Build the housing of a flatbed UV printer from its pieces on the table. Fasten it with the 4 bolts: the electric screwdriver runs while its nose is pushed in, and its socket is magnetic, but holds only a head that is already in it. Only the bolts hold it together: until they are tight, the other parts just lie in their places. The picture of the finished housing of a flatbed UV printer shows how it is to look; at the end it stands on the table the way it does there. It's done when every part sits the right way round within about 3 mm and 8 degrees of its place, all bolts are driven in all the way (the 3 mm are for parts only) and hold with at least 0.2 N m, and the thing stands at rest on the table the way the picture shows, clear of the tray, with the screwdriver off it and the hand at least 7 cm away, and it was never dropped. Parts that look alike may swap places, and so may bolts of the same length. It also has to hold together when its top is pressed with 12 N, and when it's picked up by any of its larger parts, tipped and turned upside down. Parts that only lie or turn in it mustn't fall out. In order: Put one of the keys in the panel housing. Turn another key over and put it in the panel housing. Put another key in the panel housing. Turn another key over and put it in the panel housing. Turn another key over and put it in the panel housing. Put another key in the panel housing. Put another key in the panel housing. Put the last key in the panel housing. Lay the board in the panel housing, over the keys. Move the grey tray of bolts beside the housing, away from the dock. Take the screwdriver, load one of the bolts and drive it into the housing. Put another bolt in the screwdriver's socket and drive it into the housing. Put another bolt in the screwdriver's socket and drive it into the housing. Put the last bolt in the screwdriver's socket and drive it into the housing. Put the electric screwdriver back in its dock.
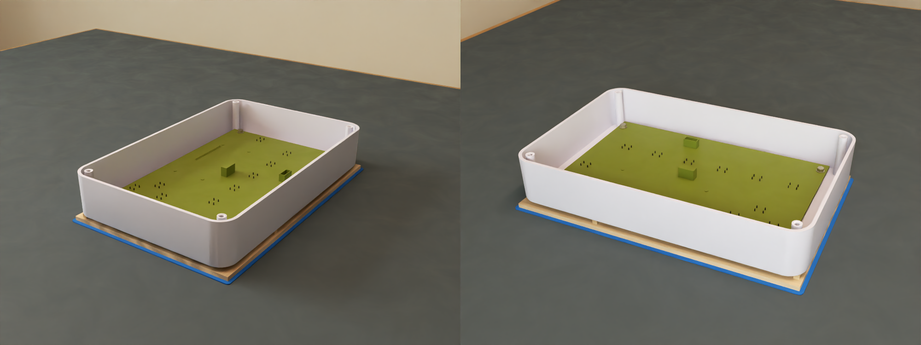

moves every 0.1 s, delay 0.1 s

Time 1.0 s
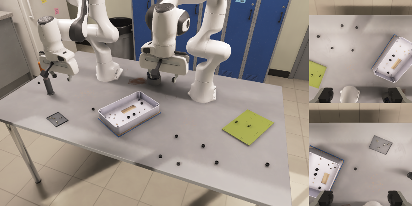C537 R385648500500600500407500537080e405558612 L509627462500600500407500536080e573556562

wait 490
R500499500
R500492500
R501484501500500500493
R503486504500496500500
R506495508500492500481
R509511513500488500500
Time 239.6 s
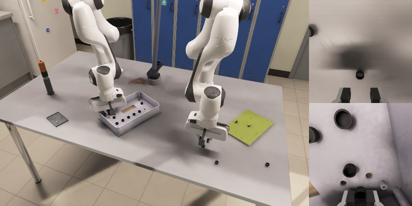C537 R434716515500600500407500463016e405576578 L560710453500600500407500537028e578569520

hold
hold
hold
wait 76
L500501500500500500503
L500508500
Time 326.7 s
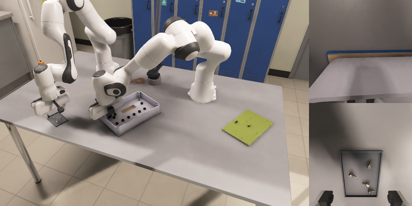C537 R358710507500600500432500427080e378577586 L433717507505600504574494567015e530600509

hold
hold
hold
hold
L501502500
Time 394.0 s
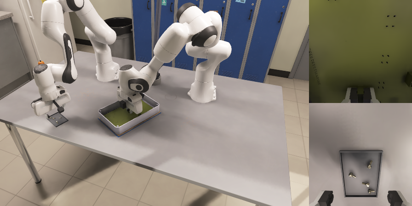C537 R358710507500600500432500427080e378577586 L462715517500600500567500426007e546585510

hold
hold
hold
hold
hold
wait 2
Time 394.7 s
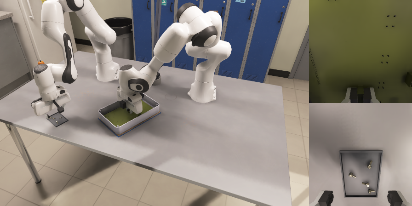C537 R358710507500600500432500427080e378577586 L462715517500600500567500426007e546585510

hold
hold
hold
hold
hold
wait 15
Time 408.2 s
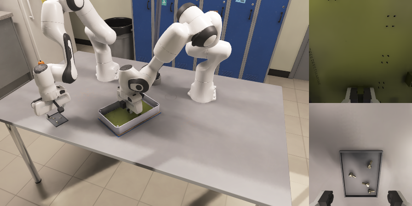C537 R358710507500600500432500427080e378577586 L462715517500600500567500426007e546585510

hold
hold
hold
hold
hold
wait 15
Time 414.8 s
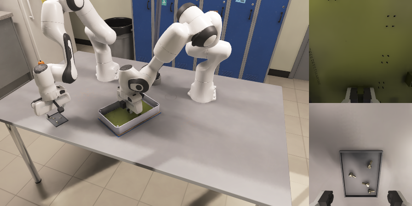C537 R358710507500600500432500427080e378577586 L462715517500600500567500426007e546585510

hold
hold
hold
hold
hold
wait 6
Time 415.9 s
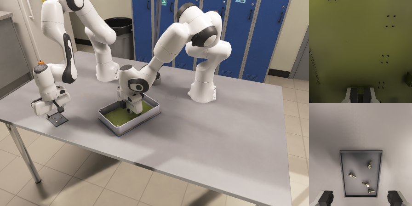C537 R358710507500600500432500427080e378577586 L462715517500600500567500426007e546585510

hold
hold
hold
hold
hold
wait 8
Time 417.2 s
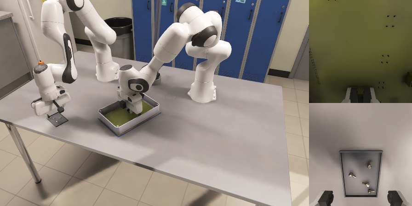C537 R358710507500600500432500427080e378577586 L462715517500600500567500426007e546585510

hold
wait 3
L500499500
L499498499
hold
hold
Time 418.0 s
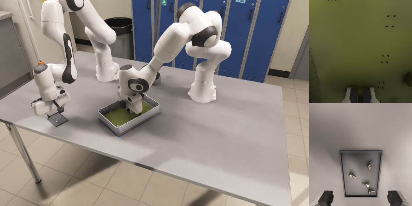C537 R358710507500600500432500427080e378577586 L462715517500600500567500426007e547585510

hold
hold
L500500500
L500501500
hold
hold
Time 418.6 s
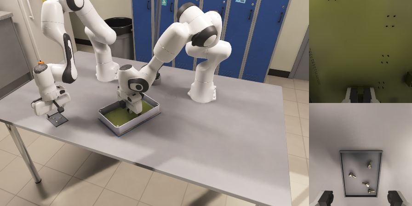C537 R358710507500600500432500427080e378577586 L462715517500600500567500426007e546585510

hold
hold
hold
hold
hold
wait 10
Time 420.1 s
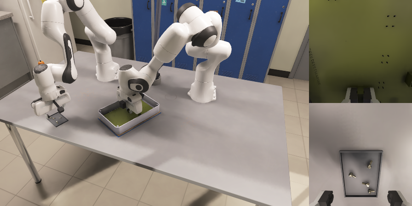C537 R358710507500600500432500427080e378577586 L462715517500600500567500426007e546585510

hold
hold
hold
hold
hold
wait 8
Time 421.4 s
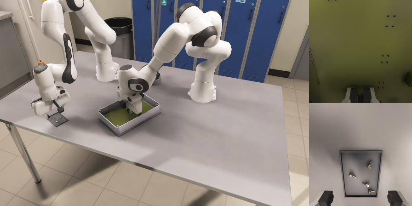C537 R358710507500600500432500427080e378577586 L462715517500600500567500426007e546585510

hold
hold
hold
hold
hold
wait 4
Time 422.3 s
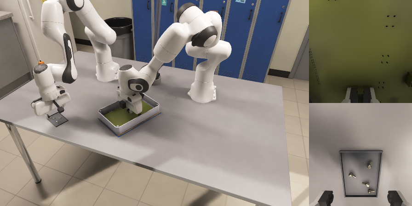C537 R358710507500600500432500427080e378577586 L462715517500600500567500426007e546585510

hold
hold
hold
hold
hold
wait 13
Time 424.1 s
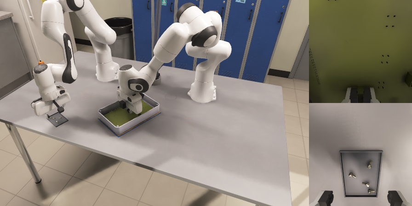C537 R358710507500600500432500427080e378577586 L462715517500600500567500426007e546585510

hold
hold
hold
hold
hold
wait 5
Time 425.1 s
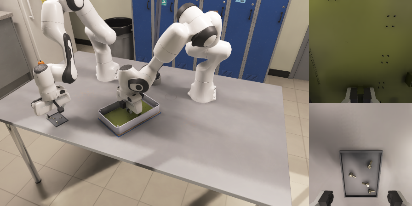C537 R358710507500600500432500427080e378577586 L462715517500600500567500426007e546585510

hold
hold
hold
hold
hold
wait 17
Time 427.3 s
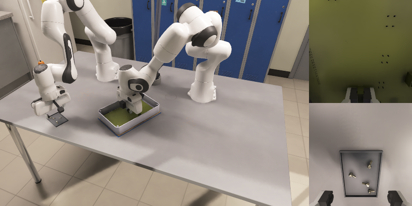C537 R358710507500600500432500427080e378577586 L462715517500600500567500426007e546585510

hold
hold
hold
hold
hold
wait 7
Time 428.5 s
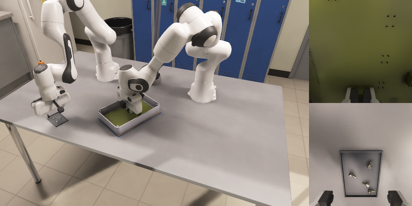C537 R358710507500600500432500427080e378577586 L462715517500600500567500426007e546585510

hold
hold
hold
hold
hold
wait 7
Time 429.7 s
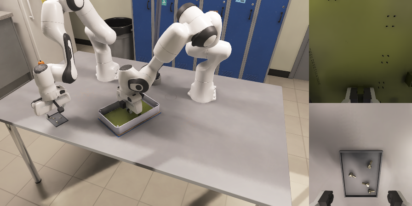C537 R358710507500600500432500427080e378577586 L462715517500600500567500426007e546585510

hold
hold
hold
hold
hold
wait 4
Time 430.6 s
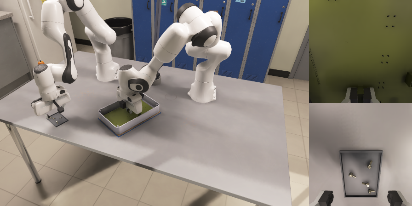C537 R358710507500600500432500427080e378577586 L462715517500600500567500426007e546585510

hold
hold
hold
hold
hold
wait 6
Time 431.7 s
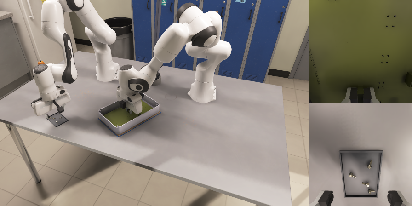C537 R358710507500600500432500427080e378577586 L462715517500600500567500426007e546585510

hold
hold
hold
hold
hold
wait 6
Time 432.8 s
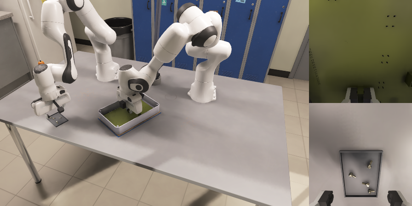C537 R358710507500600500432500427080e378577586 L462715517500600500567500426007e546585510

hold
hold
hold
hold
hold
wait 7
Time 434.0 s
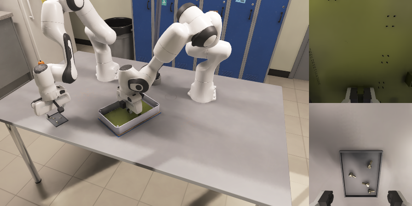C537 R358710507500600500432500427080e378577586 L462715517500600500567500426007e546585510

hold
hold
hold
hold
hold
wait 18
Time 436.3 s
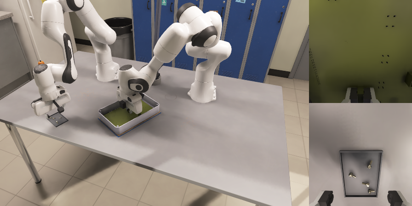C537 R358710507500600500432500427080e378577586 L462715517500600500567500426007e546585510

hold
hold
hold
hold
hold
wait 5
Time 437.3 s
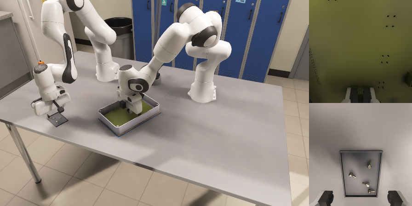C537 R358710507500600500432500427080e378577586 L462715517500600500567500426007e546585510

hold
hold
hold
hold
hold
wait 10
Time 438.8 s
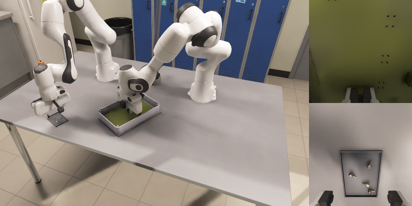C537 R358710507500600500432500427080e378577586 L462715517500600500567500426007e546585510

hold
hold
hold
hold
hold
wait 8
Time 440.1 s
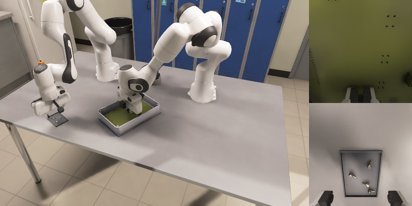C537 R358710507500600500432500427080e378577586 L462715517500600500567500426007e546585510

hold
hold
hold
hold
hold
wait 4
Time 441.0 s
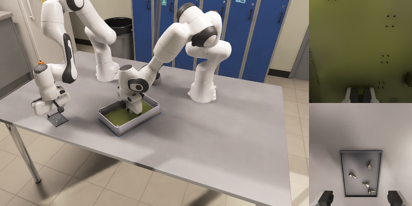C537 R358710507500600500432500427080e378577586 L462715517500600500567500426007e546585510

hold
hold
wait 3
R500501500
R499508501
R499517501
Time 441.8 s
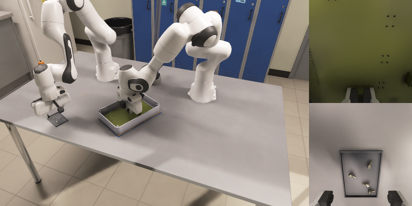C537 R358710507500600500432500427080e378577586 L462715517500600500567500426007e546585510

R499521501
R499518499
R499512500
R499507501
R499504500
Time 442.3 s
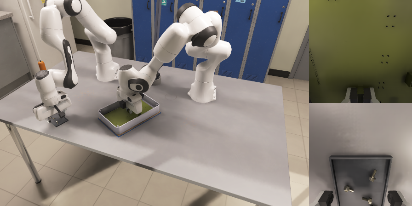C537 R357719508500600500432500427080e375582581 L462715517500600500567500426007e546585510

R500503500
R500503500
R500502500
R500503501
R501502501
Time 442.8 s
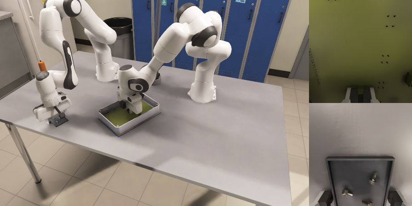C537 R357720508500600500432500427080e375583580 L462715517500600500567500426007e546585510

hold
hold
hold
R500501500
hold
R500500500
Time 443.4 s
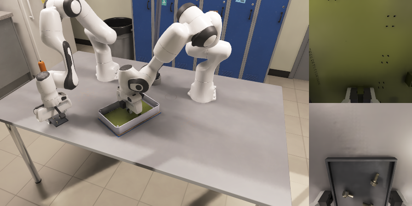C537 R357721508500600500432500427080e375583580 L462715517500600500567500426007e546585510

R500500500500500500460
R500500500500500500460
R500500500500500500490
R500500500500500500490
R500500500500500500490
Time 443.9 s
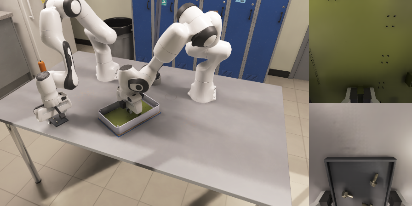C537 R357721508500600500432500427078e375583580 L462715517500600500567500426007e546585510

hold
hold
hold
hold
hold
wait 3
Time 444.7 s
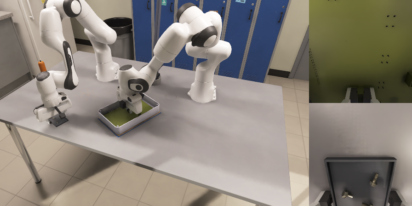C537 R357721508500600500432500427078e375583580 L462715517500600500567500426007e546585510

hold
hold
hold
hold
hold
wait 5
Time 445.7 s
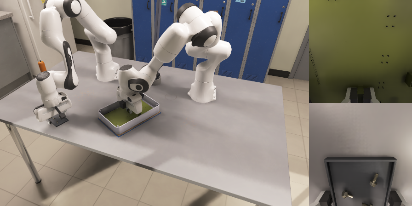C537 R357721508500600500432500427078e375583580 L462715517500600500567500426007e546585510

hold
hold
hold
hold
hold
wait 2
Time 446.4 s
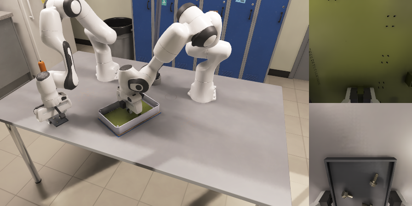C537 R357721508500600500432500427078e375583580 L462715517500600500567500426007e546585510

hold
hold
hold
hold
hold
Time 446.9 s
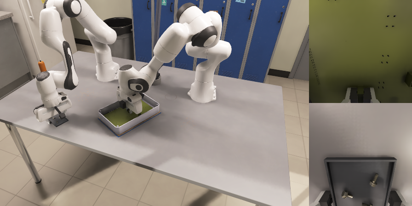C537 R357721508500600500432500427078e375583580 L462715517500600500567500426007e546585510

hold
hold
hold
hold
hold
hold
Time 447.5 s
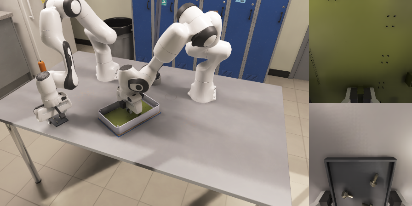C537 R357721508500600500432500427078e375583580 L462715517500600500567500426007e546585510

hold
hold
hold
hold
hold
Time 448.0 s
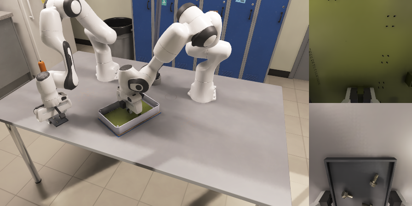C537 R357721508500600500432500427078e375583580 L462715517500600500567500426007e546585510

hold
hold
hold
hold
hold
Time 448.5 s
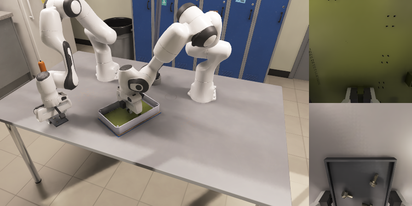C537 R357721508500600500432500427078e375583580 L462715517500600500567500426007e546585510

hold
hold
hold
hold
L500500500500500500514
L500500500500500500512
